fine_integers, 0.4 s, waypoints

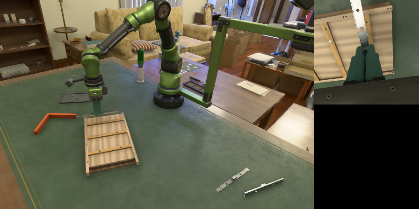R 414 -18 862, 0 0 -100, -41 -91 0, 7. Camera 721 629 1331, -60 -60 -53, -73 69 5
41408,-1778,86171,-30710,6590,52,662

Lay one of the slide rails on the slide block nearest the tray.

41672,-1366,86040,-30680,6747,20,0
